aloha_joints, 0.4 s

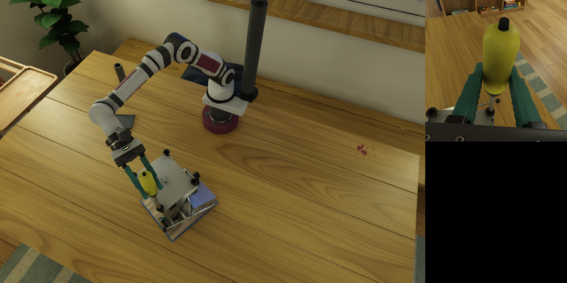R joints 18 35 71 38 88 55, 552 37 360, 42 77 -47, 88 -48 0, 33. Camera 768 315 1054, -51 -23 -83, -41 91 -1
[0.322, 0.604, 1.232, 0.666, 1.532, 0.964, 0.42]

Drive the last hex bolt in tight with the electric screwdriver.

[0.315, 0.604, 1.228, 0.670, 1.526, 0.973, 0.00]
